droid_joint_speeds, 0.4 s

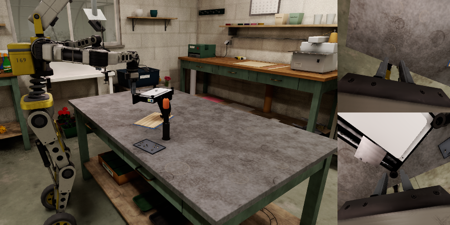R joints 83 45 -89 87 86 -87 -132, 498 -238 974, -1 0 -100, -11 -99 0, 33. L joints 76 60 -67 114 88 -103 73, 400 260 1051, 0 0 -100, 34 -94 0, 30. Torso joints 473. Base. Camera 30 -1643 1336, 43 85 -32, 89 -45 0

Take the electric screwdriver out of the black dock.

[0.03, 0.01, 0.02, 0.01, 0.02, -0.05, 0.00, 0.67, 0.00, 0.00, 0.00, 0.00, 0.00, 0.00, 0.00, 0.72, 0.000, 0.000, 0.000, 0.000]
